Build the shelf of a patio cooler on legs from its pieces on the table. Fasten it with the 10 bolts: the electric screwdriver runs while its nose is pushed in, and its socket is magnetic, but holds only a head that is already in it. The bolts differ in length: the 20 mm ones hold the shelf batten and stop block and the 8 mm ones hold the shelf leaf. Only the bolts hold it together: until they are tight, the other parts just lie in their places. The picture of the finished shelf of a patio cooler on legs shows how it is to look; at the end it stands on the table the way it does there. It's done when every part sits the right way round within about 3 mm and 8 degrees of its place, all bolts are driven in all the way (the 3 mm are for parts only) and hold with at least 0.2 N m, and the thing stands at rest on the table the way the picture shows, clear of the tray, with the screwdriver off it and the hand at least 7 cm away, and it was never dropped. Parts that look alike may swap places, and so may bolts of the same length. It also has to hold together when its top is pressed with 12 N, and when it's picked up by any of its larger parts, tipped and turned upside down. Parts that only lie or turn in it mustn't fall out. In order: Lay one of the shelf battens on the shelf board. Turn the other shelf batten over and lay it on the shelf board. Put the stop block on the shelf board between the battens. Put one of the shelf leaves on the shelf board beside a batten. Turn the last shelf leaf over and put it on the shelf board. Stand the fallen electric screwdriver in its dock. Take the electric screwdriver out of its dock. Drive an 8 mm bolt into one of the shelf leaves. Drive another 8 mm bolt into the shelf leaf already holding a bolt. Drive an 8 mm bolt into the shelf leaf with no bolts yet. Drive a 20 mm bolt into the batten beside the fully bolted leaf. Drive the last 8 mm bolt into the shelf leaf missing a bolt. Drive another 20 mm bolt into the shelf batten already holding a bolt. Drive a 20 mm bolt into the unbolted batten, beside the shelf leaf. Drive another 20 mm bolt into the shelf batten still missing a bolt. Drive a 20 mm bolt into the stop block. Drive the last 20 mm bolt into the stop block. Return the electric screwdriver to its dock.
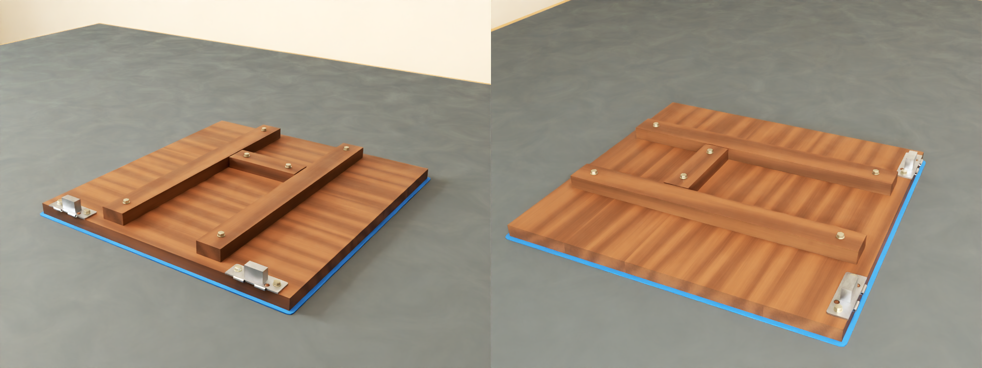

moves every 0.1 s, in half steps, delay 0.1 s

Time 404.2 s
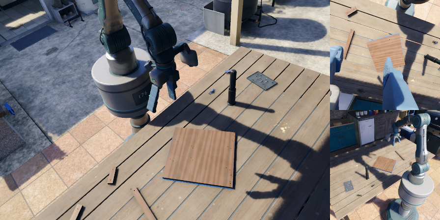C546 R483660415500600501572499570090e437553487

R499498503
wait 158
R499506503
R499516503e503522497
R499528503e501536497
R499538503e502548499
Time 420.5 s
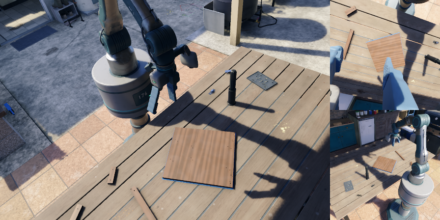C546 R483663415500600501572499570090e437555487

R501546502e501552497
R501556502e501562497
R499562503e502570499
R499566503e501578502
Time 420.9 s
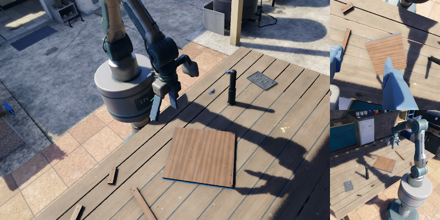C546 R483674415500600501572499570090e437565487

R499570503e497588505
R501572502e496598508
R499572503e493608511
R499570503e491616516
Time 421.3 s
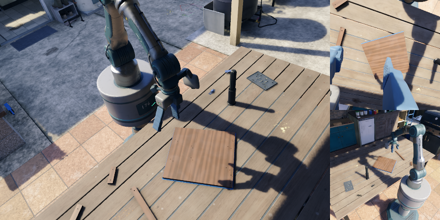C546 R483689415500600501572499570090e439575485

R499566503e488620521
R501560502e485622524
R501552502e484622527
R499544503e482616529
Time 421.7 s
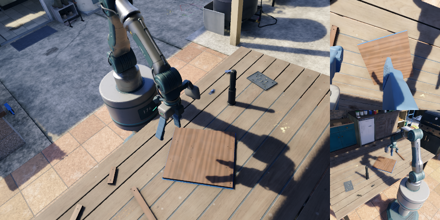C546 R483703415500600501572499570090e440586483

R499534503e481608530
R499522503e482596529
R500510500e484580527
R500502500e486564522
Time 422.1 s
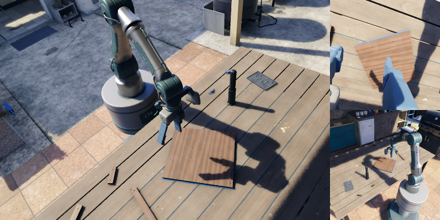C546 R483710415500600501572499570090e439596484

R499498503e491546516
hold
hold
hold
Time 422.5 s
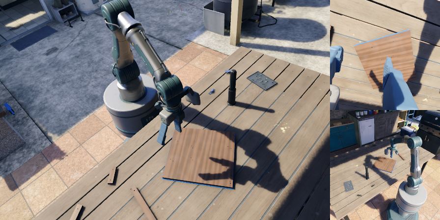C546 R483710415500600501572499570090e437603487

hold
hold
hold
hold
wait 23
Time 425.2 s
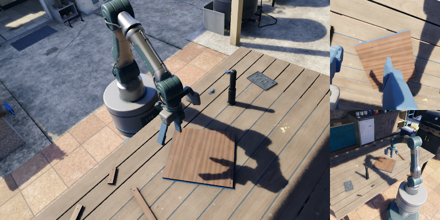C546 R483710415500600501572499570090e437603487

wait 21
B500494500
B500480500
B500465499
B501456499
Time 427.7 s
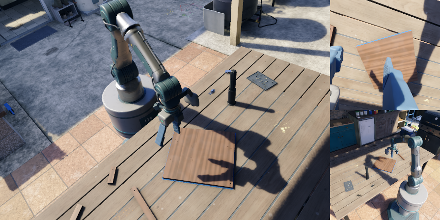C546 R480710412499600501571500570090e435603485

B501458499
B500470499
B500486499
hold
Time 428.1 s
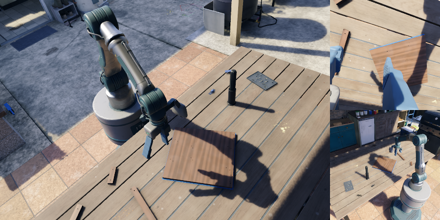C546 R468710400500600501572499570090e424603473

hold
hold
hold
hold
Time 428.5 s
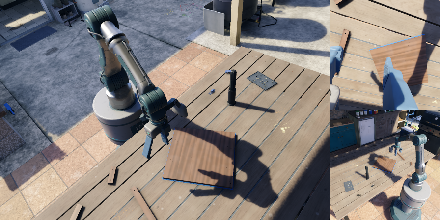C546 R468710401500600501572499570090e423603473

hold
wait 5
R498498501500500500460
R485504492500504500460
R466510482500510500460
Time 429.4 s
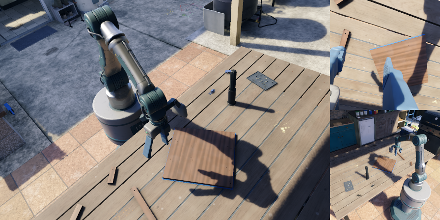C546 R468710400500600501572499569071e423603472

R445516470500518500484
R429518459500522500500
R416520451498526501500
R408522447498526501500
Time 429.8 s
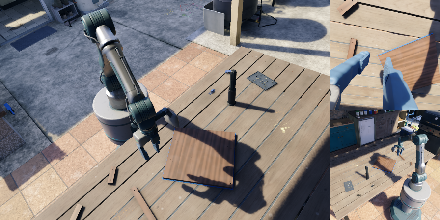C546 R456714393500600502580499559040e420604469

R404524448498528501500
R404526448498528501500
R407526449499528503500
R409526451499526503500
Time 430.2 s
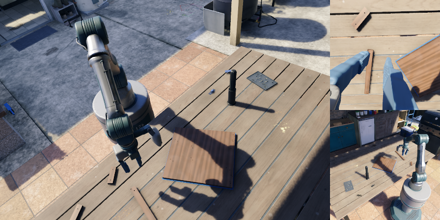C546 R436720382501600501591499542040e415606461

R411526450499526503500
R410524452498528501500
R409524451498528501500
R411526448499526503500
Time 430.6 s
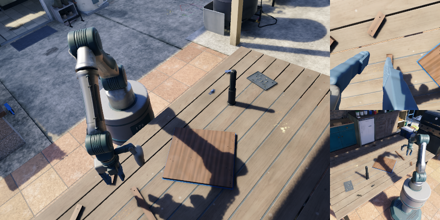C546 R418726371501600501597499523040e409611452

R410528446499526503500
R408528447498528501500
R407526449498528501500
R409526451499526503500
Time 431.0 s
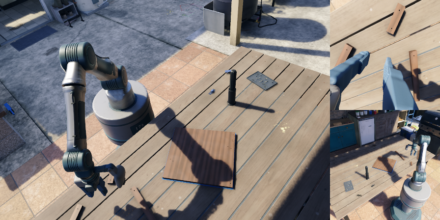C546 R399732359501600501600499503040e401618442

R411526450499526503500
R413526449498526501500
R418524452498524501500
R426522457499522503500
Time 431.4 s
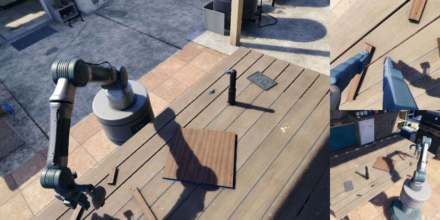C546 R380738348501600502599499485040e392627432

R444524471499514503500
R463524483498508501500
R483516493
hold
